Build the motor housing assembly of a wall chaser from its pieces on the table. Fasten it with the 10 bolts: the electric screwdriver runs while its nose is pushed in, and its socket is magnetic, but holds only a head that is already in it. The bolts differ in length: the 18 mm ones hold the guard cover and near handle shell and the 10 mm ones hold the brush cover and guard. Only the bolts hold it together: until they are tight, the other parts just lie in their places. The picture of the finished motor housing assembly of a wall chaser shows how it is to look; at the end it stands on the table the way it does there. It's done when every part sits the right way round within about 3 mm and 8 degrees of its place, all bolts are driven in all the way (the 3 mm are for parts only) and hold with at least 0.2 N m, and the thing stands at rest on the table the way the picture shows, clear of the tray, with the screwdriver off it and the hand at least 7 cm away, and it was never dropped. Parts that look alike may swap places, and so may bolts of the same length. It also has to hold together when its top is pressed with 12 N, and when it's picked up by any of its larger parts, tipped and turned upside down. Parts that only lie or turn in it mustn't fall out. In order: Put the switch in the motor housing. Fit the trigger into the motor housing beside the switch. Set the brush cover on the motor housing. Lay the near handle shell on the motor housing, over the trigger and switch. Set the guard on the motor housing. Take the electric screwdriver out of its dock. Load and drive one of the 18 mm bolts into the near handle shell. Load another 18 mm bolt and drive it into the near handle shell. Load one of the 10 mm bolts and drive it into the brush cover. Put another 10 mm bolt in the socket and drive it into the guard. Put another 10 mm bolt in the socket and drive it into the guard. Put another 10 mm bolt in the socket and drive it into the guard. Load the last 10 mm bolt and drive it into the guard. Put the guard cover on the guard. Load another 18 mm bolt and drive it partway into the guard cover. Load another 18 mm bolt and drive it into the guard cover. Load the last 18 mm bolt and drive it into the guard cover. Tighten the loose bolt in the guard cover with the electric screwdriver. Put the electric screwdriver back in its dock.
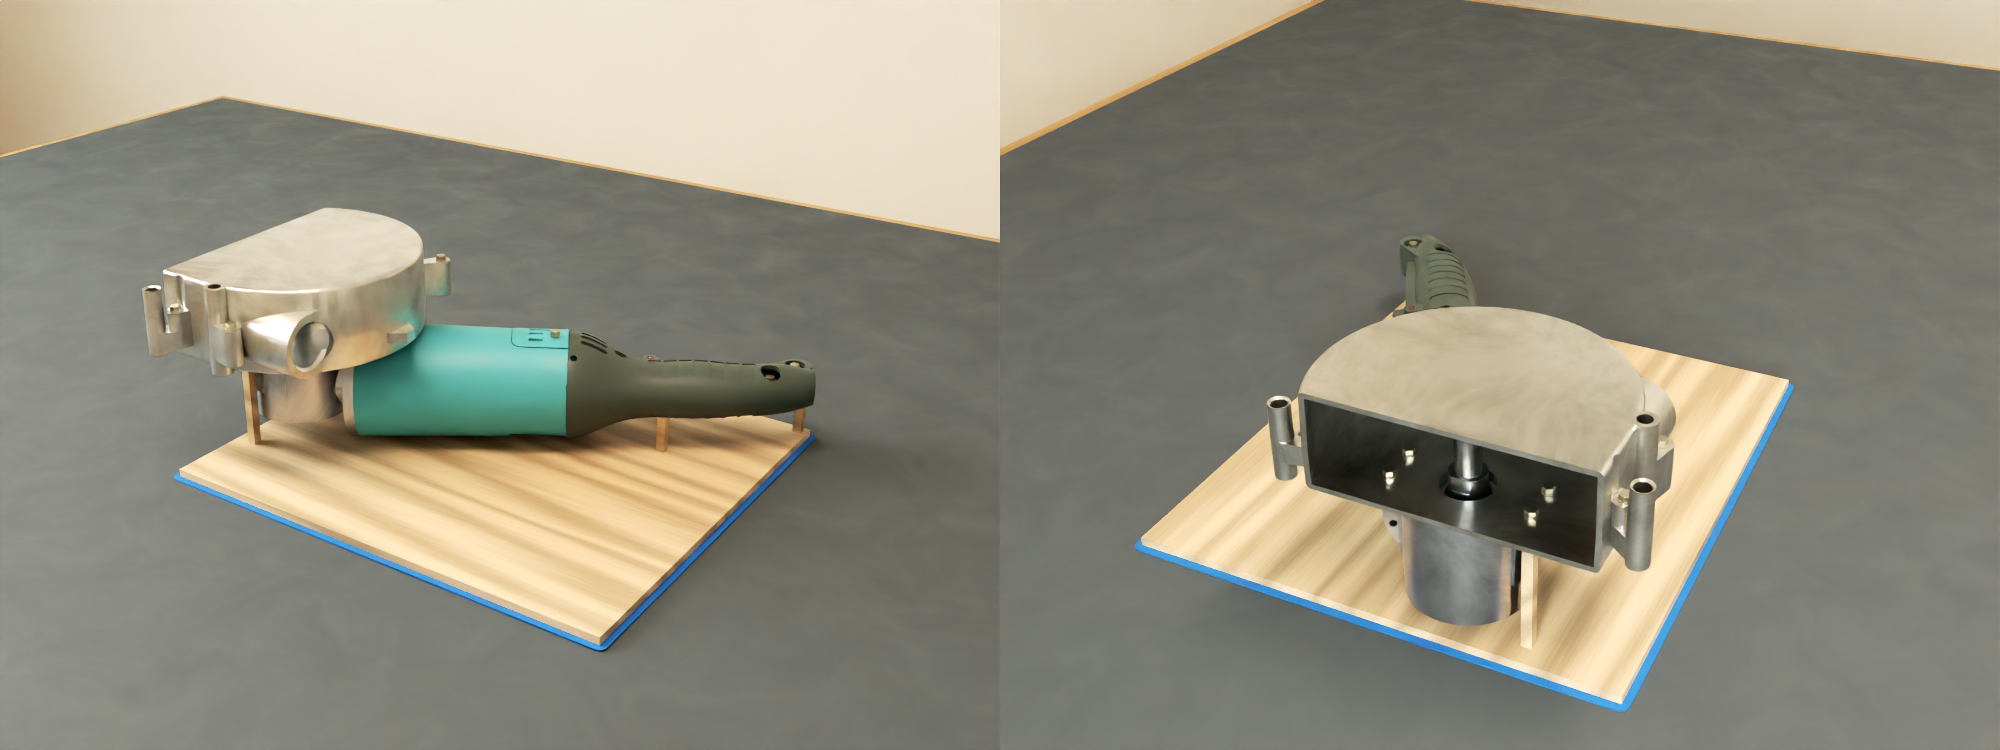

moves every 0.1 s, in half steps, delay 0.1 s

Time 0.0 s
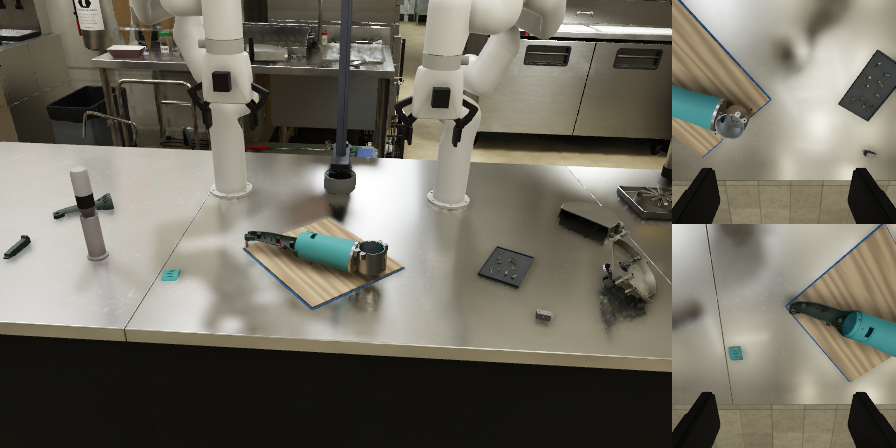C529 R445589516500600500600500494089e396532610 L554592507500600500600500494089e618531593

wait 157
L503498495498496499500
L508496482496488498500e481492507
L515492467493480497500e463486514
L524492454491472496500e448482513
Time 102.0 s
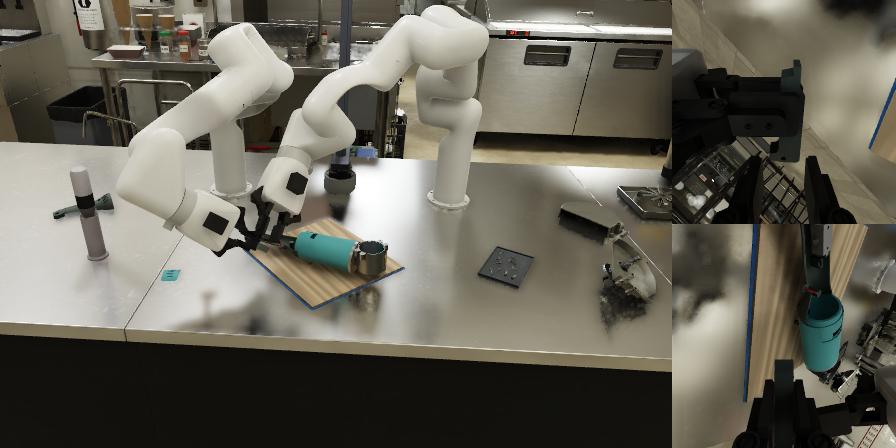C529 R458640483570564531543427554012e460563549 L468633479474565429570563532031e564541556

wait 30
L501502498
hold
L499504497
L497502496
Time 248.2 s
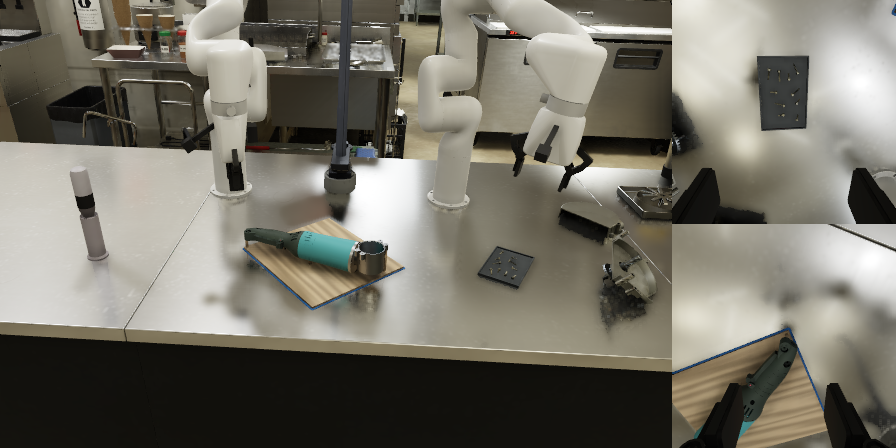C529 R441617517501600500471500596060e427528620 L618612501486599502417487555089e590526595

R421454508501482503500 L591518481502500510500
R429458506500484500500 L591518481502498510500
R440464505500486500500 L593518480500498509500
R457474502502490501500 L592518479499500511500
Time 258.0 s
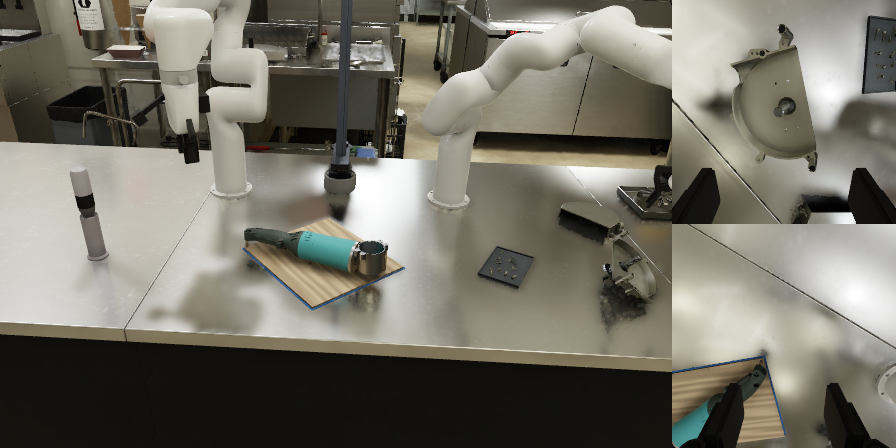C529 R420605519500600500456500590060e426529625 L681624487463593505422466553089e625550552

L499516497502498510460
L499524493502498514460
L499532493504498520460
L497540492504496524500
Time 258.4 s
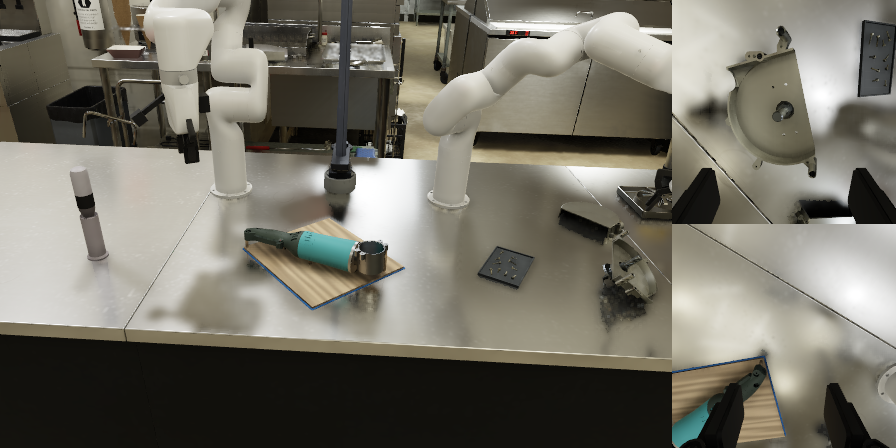C529 R420605519500600500456500590060e426529625 L681627486456590507425459552087e631557549

L493544492503496526464
L489542495503498521500
L484540497503498517500
L484530497
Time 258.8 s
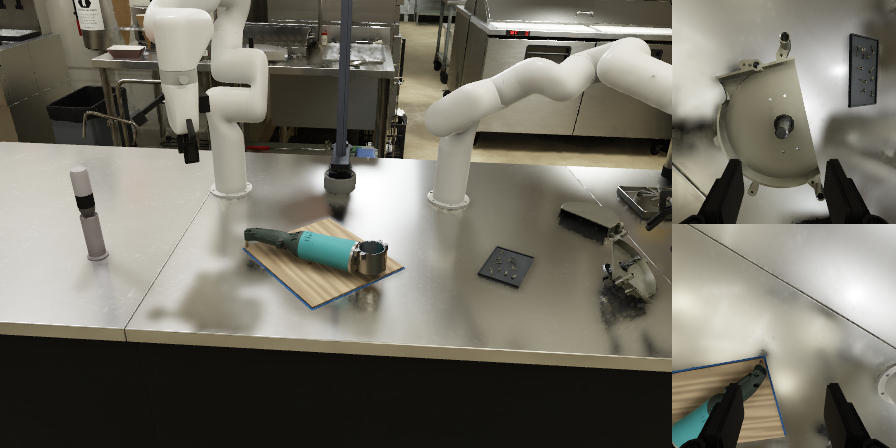C529 R420605519500600500456500590060e426529625 L679636485442581508432446549050e638569546

L491522500500500504500
L489514499
L493510501
L497502501
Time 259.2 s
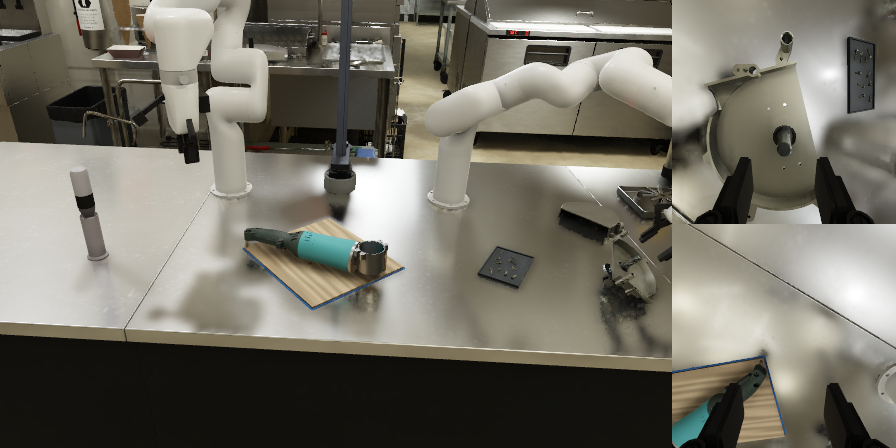C529 R420605519500600500456500590060e426529625 L677641485439579509433443549047e638569546

hold
hold
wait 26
L498502499
L498502499500500500478
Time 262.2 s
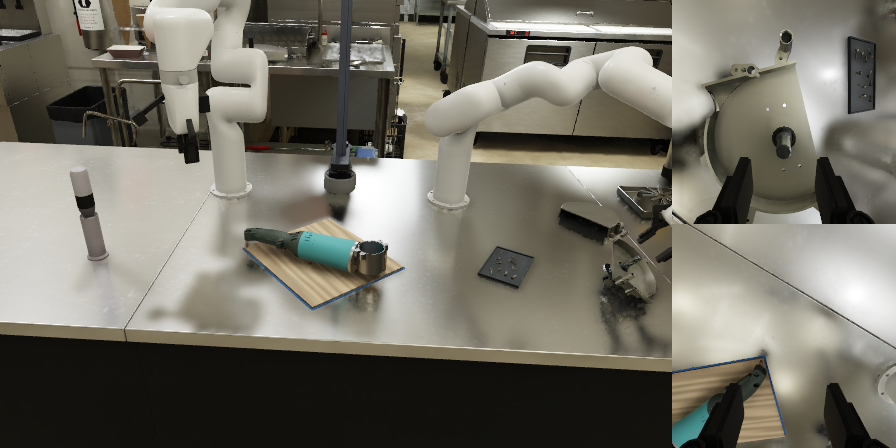C529 R420605519500600500456500590060e426529625 L677641485439579509433444549047e637569546

L496504500
L496506500
L496508500503500499500
L495508502
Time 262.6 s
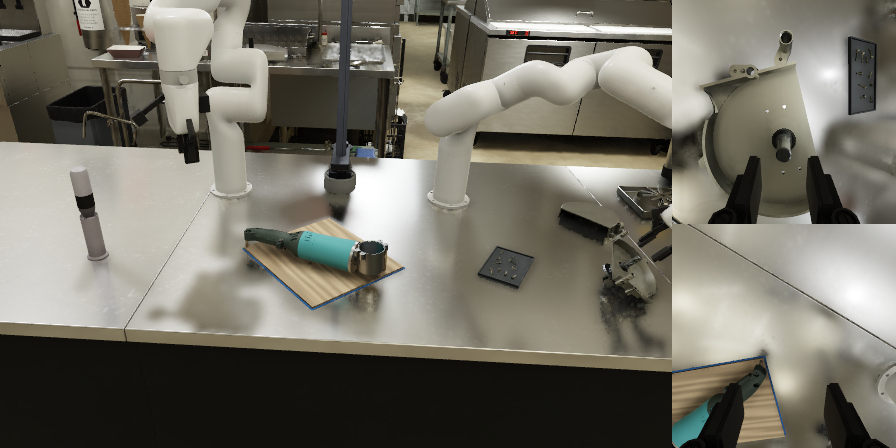C529 R420605519500600500456500590060e426529625 L676642485439579509433444549025e637568546

L493508501
L493510501
L494508499
L494508499
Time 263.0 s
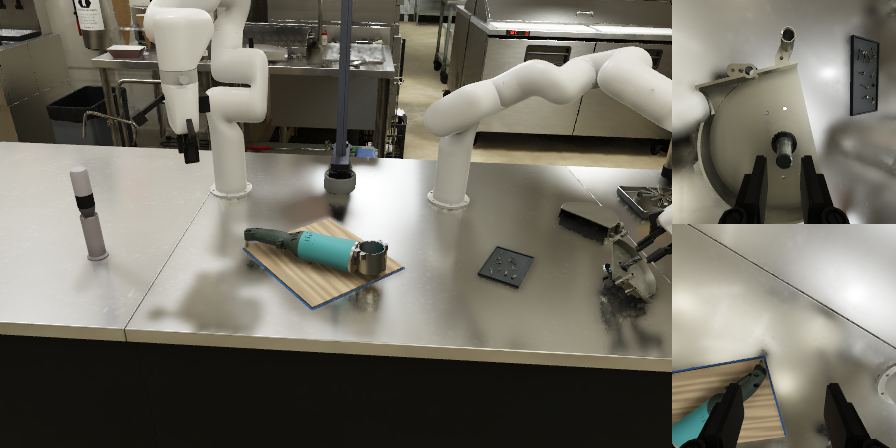C529 R420605519500600500456500590060e426529625 L675644485440579509433443548025e636568546

L494508499
L493508501
L493510501
L493508501
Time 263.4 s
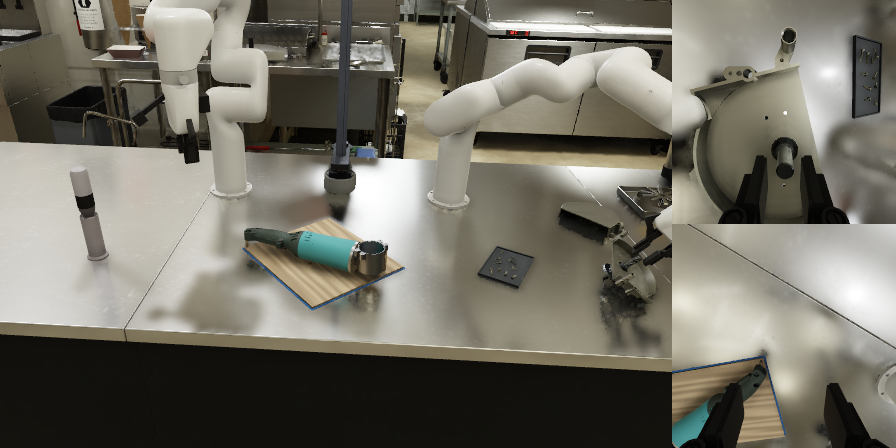C529 R420605519500600500456500590060e426529625 L673646485440579509433443548025e635566546

L493510501
L495508502
L493508501
L493508501
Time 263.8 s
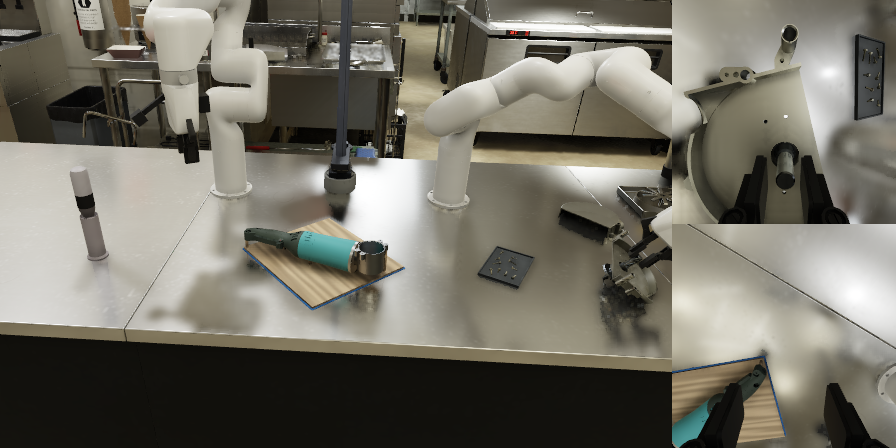C529 R420605519500600500456500590060e426529625 L672648486440579509433443548025e634565546

L493508501
L493508501
L494508499
L496506500
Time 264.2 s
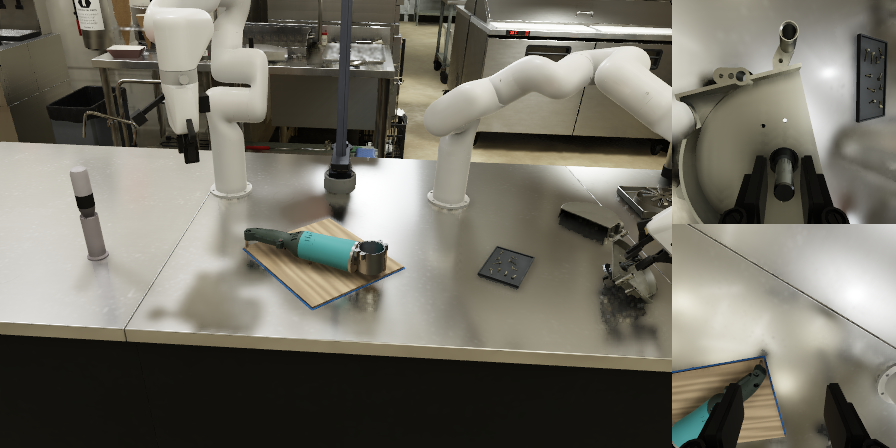C529 R420605519500600500456500590060e426529625 L671649486440579509433443548025e633565546

L495506502
L496504500
L498502499
hold
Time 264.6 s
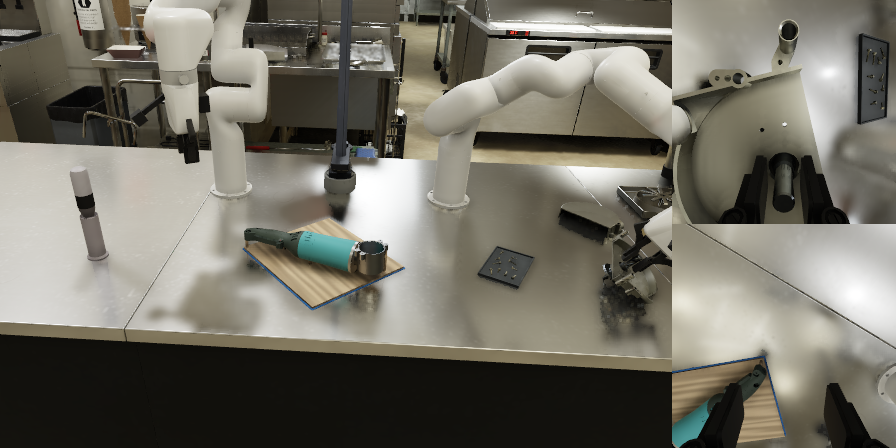C529 R420605519500600500456500590060e426529625 L670650486440579509433443548025e633564545

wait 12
L499500502500502500475
hold
hold
hold
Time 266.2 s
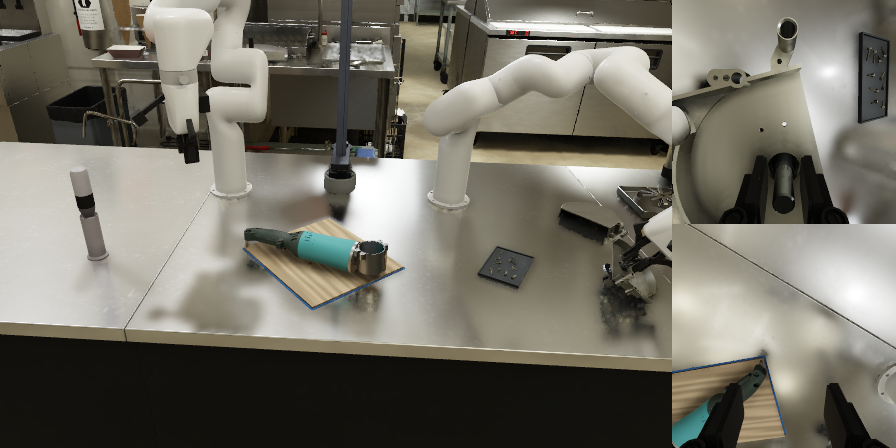C529 R420605519500600500456500590060e426529625 L670650486440579510433443549017e633564545

hold
hold
hold
hold
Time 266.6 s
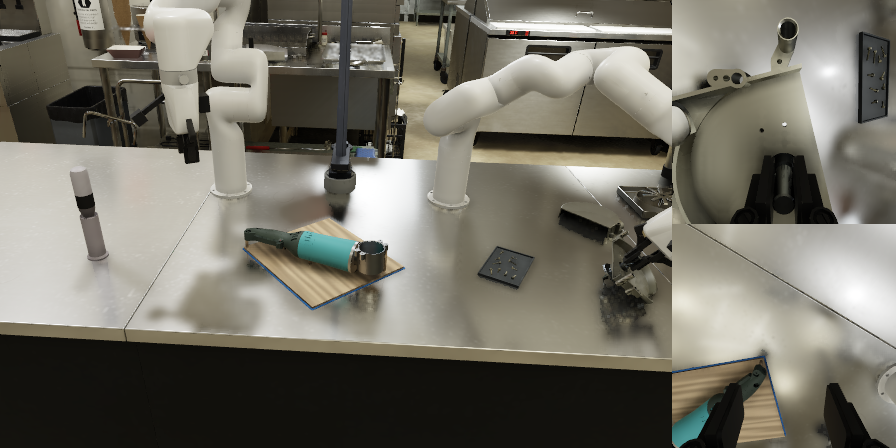C529 R420605519500600500456500590060e426529625 L670650486440579510433443549014e633564545

L500498500
L500492500
L498484499
L501474498
L502464496500500500500
L503462499
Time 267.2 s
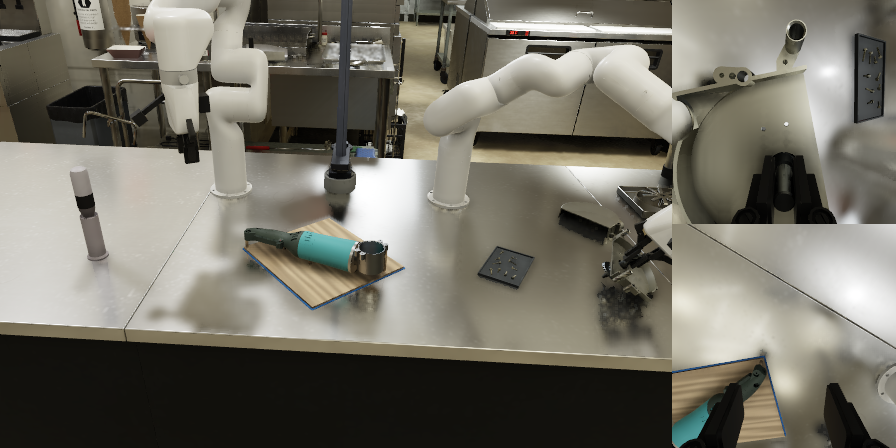C529 R420605519500600500456500590060e426529625 L669647486440579510433443549013e633563546

L503466499
L502476501
L500482500
L500486500
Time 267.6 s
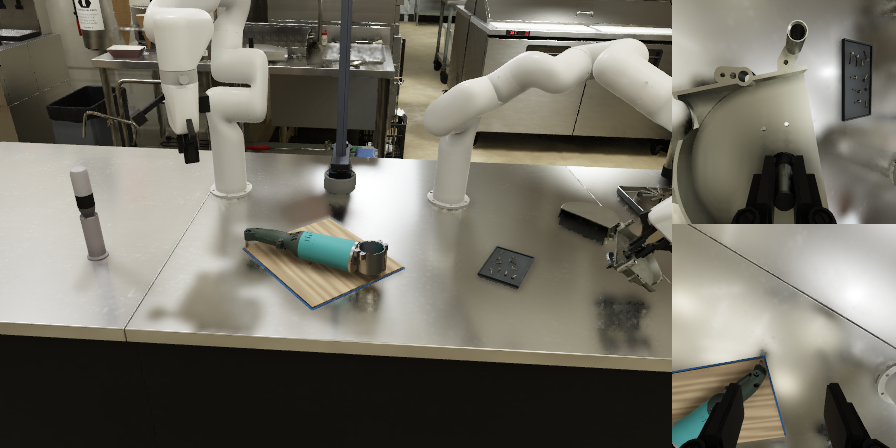C529 R420605519500600500456500590060e426529625 L670642486440579510433443548013e632562547

hold
hold
hold
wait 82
L496498500502498501500
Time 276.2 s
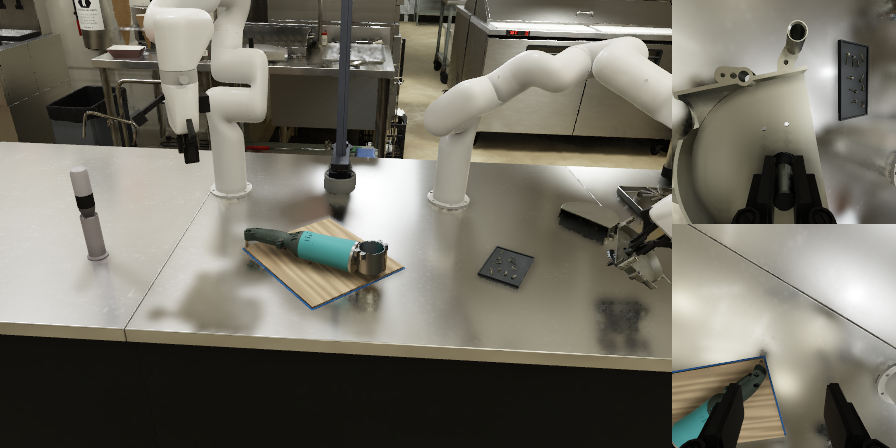C529 R420605519500600500456500590060e426529625 L670641486440579510434443548013e632561547

L488496501504494497500
L473494505507490494500
L459492507509486491500
L446492512512480488500
